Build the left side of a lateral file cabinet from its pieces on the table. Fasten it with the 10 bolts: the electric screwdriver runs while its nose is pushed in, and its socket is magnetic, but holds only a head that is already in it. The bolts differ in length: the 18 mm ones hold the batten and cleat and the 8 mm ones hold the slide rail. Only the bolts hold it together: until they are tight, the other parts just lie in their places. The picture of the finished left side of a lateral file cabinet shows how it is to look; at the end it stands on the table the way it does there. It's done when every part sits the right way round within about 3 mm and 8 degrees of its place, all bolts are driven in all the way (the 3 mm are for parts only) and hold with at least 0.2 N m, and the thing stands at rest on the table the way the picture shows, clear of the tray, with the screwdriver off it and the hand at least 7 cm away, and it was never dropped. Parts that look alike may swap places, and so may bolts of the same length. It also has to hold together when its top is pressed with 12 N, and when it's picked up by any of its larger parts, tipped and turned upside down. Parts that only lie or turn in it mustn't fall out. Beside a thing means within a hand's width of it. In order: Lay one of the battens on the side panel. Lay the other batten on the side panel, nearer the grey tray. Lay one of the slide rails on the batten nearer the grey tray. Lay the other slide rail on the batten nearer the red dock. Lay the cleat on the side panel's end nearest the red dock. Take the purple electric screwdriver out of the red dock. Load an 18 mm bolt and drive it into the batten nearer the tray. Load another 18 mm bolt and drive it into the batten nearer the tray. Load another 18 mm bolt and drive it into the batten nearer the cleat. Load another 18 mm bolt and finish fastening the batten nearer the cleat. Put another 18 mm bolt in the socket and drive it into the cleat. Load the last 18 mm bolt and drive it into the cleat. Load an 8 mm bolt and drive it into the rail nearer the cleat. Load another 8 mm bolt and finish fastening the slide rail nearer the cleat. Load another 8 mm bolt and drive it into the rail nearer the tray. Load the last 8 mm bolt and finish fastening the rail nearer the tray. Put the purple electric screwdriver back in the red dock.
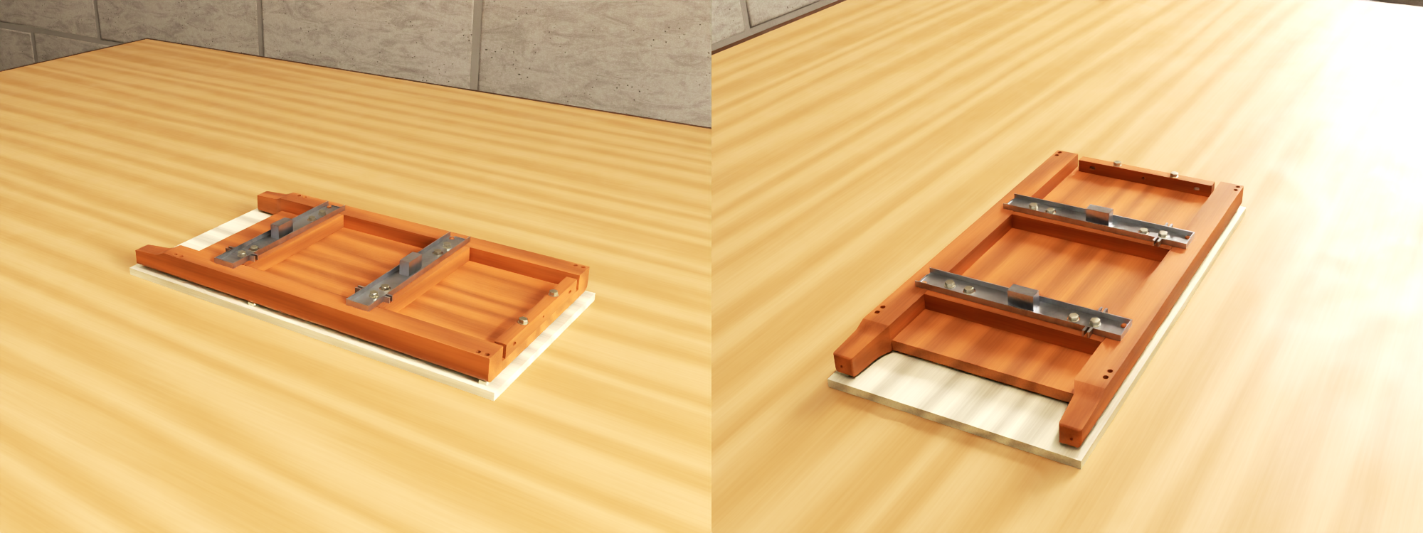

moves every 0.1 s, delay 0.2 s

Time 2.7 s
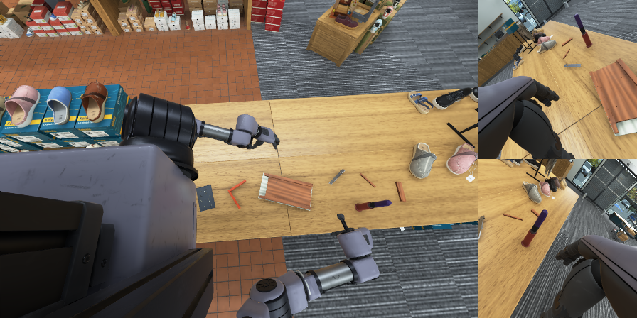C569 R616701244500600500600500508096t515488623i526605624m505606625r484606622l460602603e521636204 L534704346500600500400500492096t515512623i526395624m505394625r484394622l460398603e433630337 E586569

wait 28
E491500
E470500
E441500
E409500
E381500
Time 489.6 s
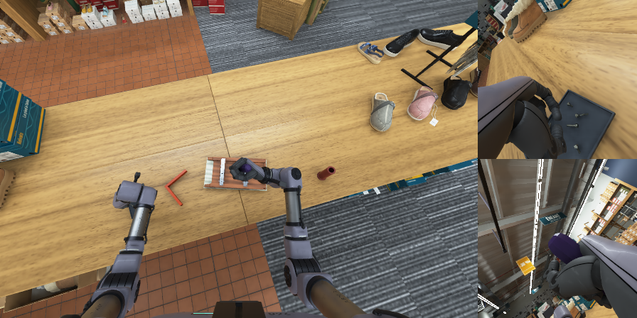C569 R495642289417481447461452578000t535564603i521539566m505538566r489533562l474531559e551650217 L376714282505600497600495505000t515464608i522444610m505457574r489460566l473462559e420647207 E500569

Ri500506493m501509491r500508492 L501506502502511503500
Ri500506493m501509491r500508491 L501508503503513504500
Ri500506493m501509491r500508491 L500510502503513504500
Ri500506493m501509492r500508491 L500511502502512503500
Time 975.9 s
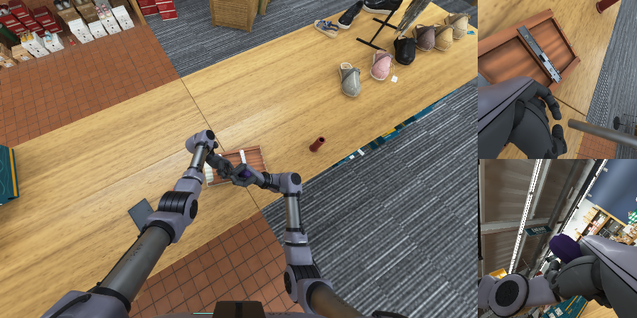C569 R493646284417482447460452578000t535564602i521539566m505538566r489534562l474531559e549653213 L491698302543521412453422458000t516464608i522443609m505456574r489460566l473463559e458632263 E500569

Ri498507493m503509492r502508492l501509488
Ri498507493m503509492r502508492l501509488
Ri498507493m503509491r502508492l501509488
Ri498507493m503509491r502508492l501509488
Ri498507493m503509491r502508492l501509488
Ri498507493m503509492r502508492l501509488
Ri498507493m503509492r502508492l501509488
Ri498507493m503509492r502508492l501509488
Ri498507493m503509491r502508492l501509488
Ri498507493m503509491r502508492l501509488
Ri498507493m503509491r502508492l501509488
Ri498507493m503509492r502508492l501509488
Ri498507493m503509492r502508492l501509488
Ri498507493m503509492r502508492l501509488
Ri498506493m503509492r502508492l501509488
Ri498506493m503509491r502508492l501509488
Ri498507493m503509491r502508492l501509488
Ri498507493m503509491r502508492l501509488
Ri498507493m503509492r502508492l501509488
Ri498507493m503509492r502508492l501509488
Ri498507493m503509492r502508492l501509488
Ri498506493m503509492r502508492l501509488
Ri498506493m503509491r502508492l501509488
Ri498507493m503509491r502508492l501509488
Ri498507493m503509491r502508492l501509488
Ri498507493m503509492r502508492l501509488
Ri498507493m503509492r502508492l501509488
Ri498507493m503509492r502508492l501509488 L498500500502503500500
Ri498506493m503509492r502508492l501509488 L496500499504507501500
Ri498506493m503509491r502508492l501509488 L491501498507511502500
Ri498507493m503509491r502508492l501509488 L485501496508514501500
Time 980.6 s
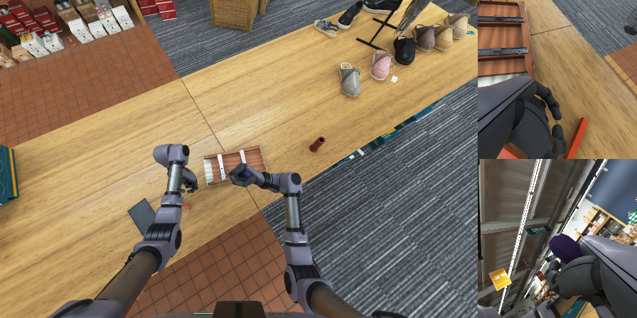C569 R492646284417482447460452578000t535564602i521539566m505538566r489534562l474531559e549653213 L437707287473571435415450482000t516464608i522443609m505456574r489460566l473463559e443647240 E500569

Ri498507493m503509492r502508492l501509488 L462506487506515493500
Ri498507493m503509492r502508492l501509488 L463507487506516493500
Ri498507493m503509492r502508492l501509488 L463506488506516492500
Ri498507493m503509491r502508492l501509488 L462506488505516491500
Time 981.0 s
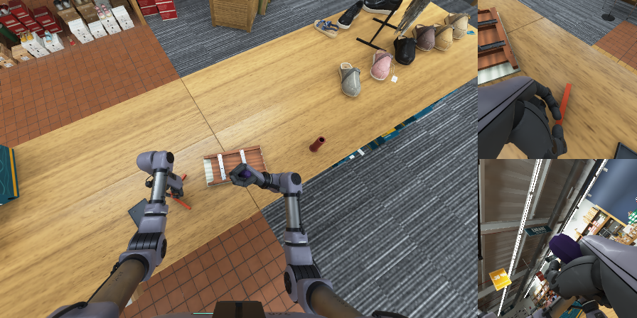C569 R493646284417482447460452578000t535564602i521539566m505538566r489534562l474531559e549653213 L420710282466580450408460498000t516464608i522443609m505456574r489460566l473463559e432648233 E500569

Ri498506493m503509491r502508492l501509488 L461505490504515491500
Ri498506493m503509491r502508492l501509488 L463505491504515492500
Ri498507493m503509492r502508492l501509488 L464505490504516492500
Ri498507493m503509492r502508492l501509488 L466505489503516491500
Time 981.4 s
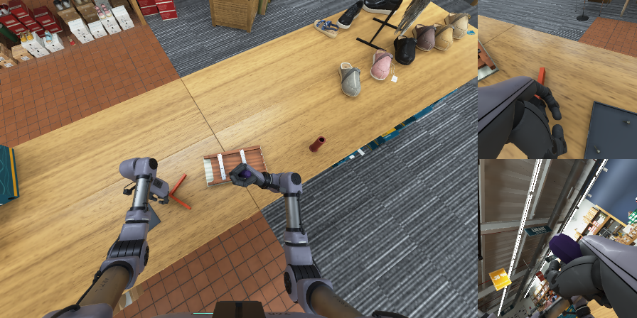C568 R489644286417482448461452579000t535564602i521539566m505538566r489534562l474531559e545651214 L400711280467587465406471518000t516464608i522443609m505456574r489460566l473463559e416644231 E500569

Ri498507493m503509492r502508492l501509488 L467504490502515490500
Ri498507493m503509492r502508492l501509488 L470503493502515491500
Ri498506493m503509491r502508492l501509488 L473502493502516491500
Ri498506493m503509491r502508492l501509488 L479502493501515491500
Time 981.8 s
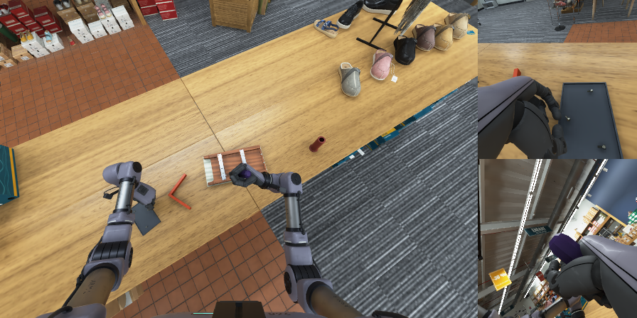C568 R489644286417482448461452579000t535564602i521539566m505538566r489534562l474531559e545651214 L385713276472593476409483539000t516464608i522443609m505456574r489460566l473463559e407641230 E500569

Ri498507493m503509491r502508492l501509488 L485501495500512493500
Ri498507493m503509492r502508492l501509488 L492501499500508495500
Ri498507493m503509492r502508492l501509488 L497501500500505497500
Ri498507493m503509492r502508492l501509488
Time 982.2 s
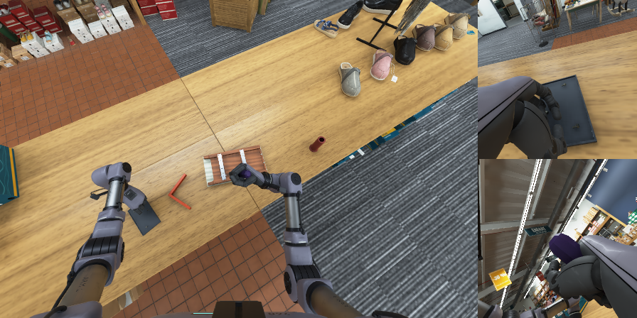C568 R489644286417482448461452579000t535564602i521539566m505538566r489534562l474531559e545651214 L376714273480597483418493557000t516464608i522443609m505456574r489460566l473463559e403637234 E500569

Ri498507493m503509492r502508492l501509488 L500501500500501500500
Ri498506493m503509491r502508492l501509488
Ri498506493m503509491r502508492l501509488
Ri498507493m503509491r502508491l501509488
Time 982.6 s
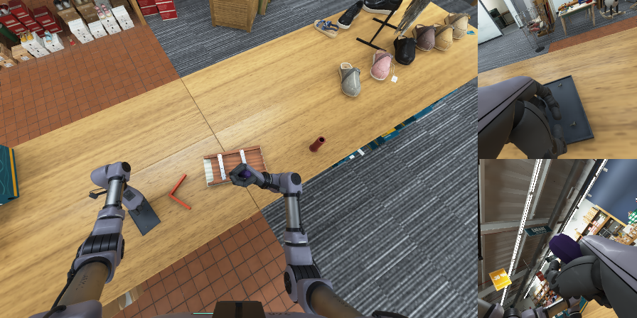C569 R492646284417482447460452578000t535564602i521539566m505538566r489534562l474531559e549653213 L379717270483597484420496560000t516464608i522443609m505456574r489460566l473463559e407639233 E500569

Ri498507493m503509492r502508491l501509488
Ri498507493m503509492r502508492l501509488
Ri498507493m503509492r502508492l501509488
Ri498507493m503509492r502508492l501509488
Ri498507493m503509492r502508492l501509488
Ri498507493m503509491r502508492l501509488
Ri498507493m503509491r502508492l501509488
Ri498507493m503509491r502508492l501509488
Ri498507493m503509492r502508492l501509488
Ri498507493m503509492r502508492l501509488
Ri498507493m503509492r502508492l501509488
Ri498507493m503509492r502508492l501509488
Ri498507493m503509492r502508492l501509488
Ri498506493m503509491r502508492l501509488
Ri498506493m503509491r502508492l501509488
Ri498507493m503509491r502508492l501509488
Ri498507493m503509492r502508492l501509488
Ri498507493m503509492r502508492l501509488
Ri498507493m503509492r502508492l501509488
Ri498507493m503509492r502508492l501509488
Ri498507493m503509492r502508492l501509488 L497506496
Ri498507493m503509491r502508492l501509488 L495512491
Ri498507493m503509491r502508492l501509488 L495513491
Ri498507493m503509491r502508492l501509488 L497511494
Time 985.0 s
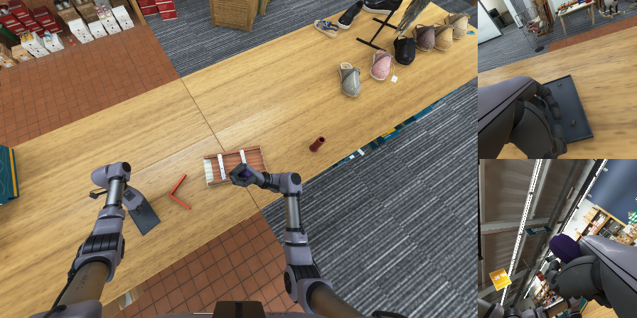C569 R492646285417482447460452578000t535564602i521539566m505538566r489534562l474531559e549653213 L378718270482597484420496560000t516464608i522443609m505456574r489460566l473463559e407639233 E500569

Ri498507493m503509492r502508492l501509488 L499508498
Ri498507493m503509492r502508492l501509488 L500504499
Ri498507493m503509492r502508492l501509488 L500502500
Ri498507493m503509492r502508492l501509488
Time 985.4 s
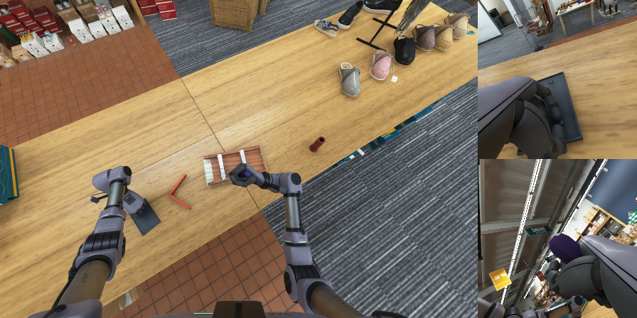C569 R492646285417482447460452578000t535564602i521539566m505538566r489534562l474531559e549653213 L377723267483597484420496560000t516464608i522443609m505456574r489460566l473463559e407639235 E500569

Ri498507493m503509492r502508492l501509488
Ri498507493m503509491r502508492l501509488 Lt499499501i500501500
Ri498507493m503509491r502508492l501509488 Lt499496501i499504500
Ri498507493m503509491r502508492l501509488
Ri498507493m503509492r502508492l501509488 Lt500496501i500504501
Ri498507493m503509492r502509492l501509488 L502499499t500497500i500504500
